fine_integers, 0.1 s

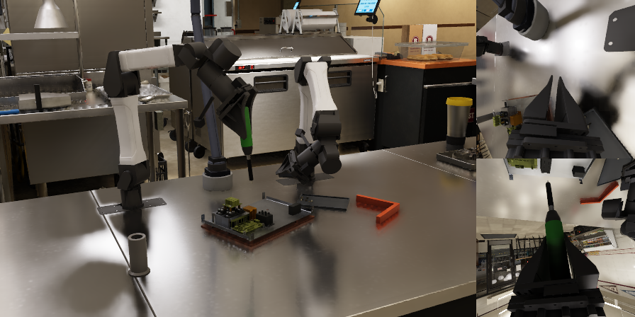R 349 -55 1014, 52 49 -69, -68 74 1, 30. L 159 149 830, -47 -57 -67, 7 73 -67, 12. Camera 1538 -589 1307, -89 38 -26, 40 92 -2
34873,-5460,101440,-8546,22106,3817,3037,15878,14936,83019,-3269,-25126,9549,1161

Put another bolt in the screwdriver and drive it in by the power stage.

36996,-8798,99718,-7475,22642,3250,2031,16494,16418,81415,-8397,-25722,8670,1160
